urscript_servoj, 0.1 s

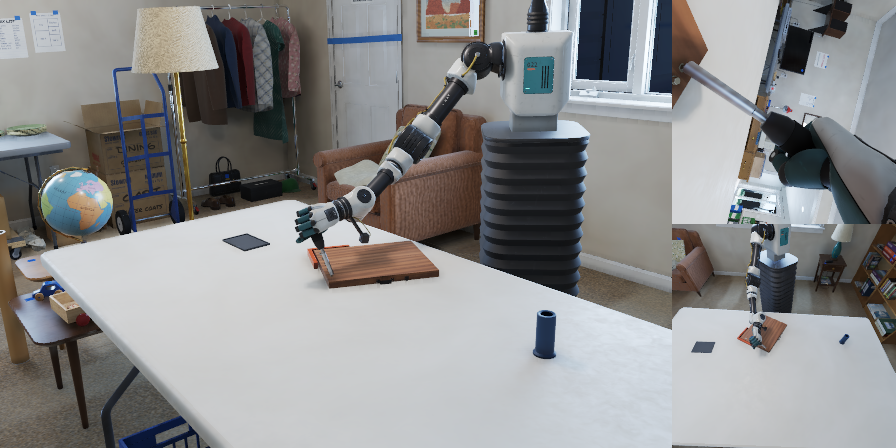R joints 22 36 32 -97 -22 72, 504 -690 130, 6 -93 -37, 98 -1 20, 0, tips 35 65 102, 20 38 68, 5 37 68, -9 34 62, -23 34 57. Torso joints 420. Base. Camera 2206 -254 692, -94 -17 -29, -17 98 -4
servoj([0.3817, 0.6278, 0.5611, -1.6908, -0.3841, 1.2618])
rq_move(255)
set_thumb([0.035, 0.065, 0.102])
set_index([0.020, 0.038, 0.068])
set_middle([0.005, 0.037, 0.068])
set_ring([-0.009, 0.034, 0.062])
set_little([-0.023, 0.034, 0.057])
set_torso([0.420])
set_base([0.000, 0.000, 0.0000])

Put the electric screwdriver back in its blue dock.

servoj([0.3518, 0.6207, 0.6450, -1.5585, -0.4132, 1.0923])
set_thumb([0.034, 0.069, 0.099])
set_index([0.021, 0.046, 0.057])
set_middle([0.006, 0.046, 0.057])
set_ring([-0.009, 0.043, 0.051])
set_little([-0.023, 0.043, 0.052])
set_base([0.000, 0.000, -0.0002])
